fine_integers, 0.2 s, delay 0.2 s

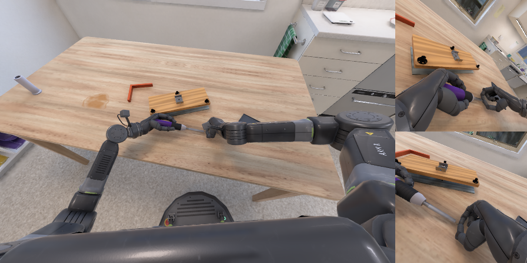R 447 -73 0, 4 37 -93, 100 -8 1, 0, tips 19 39 106, 20 51 108, 7 44 67, -10 42 59, -21 41 54. L 461 86 59, -13 -94 -31, -98 8 18, 23, tips 15 -26 124, 23 -62 125, 7 -65 126, -10 -43 56, -22 -42 51. Base. Head -3 53. Camera 107 -4 557, 53 -4 -85, -6 -100 1
44675,-7325,23,-20961,-19453,-4141,0,1866,3890,10641,1951,5117,10815,665,4380,6666,-980,4178,5905,-2148,4071,5368,46128,8612,5947,14384,-13607,8300,2270,1480,-2571,12399,2314,-6224,12465,650,-6457,12554,-1023,-4291,5629,-2201,-4190,5095,0,0,0,-590,9224

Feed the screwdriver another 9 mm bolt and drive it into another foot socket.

44740,-7444,-253,-21051,-19364,-4147,0,1876,4222,10438,2000,4806,10624,661,4381,6656,-989,4119,5958,-2125,4048,5395,46068,8459,5626,14316,-13654,8236,761,1685,-4873,11696,2165,-5219,12137,607,-5272,12132,-1008,-4269,5591,-2144,-4119,5119,-1,-2,-2,-592,9224
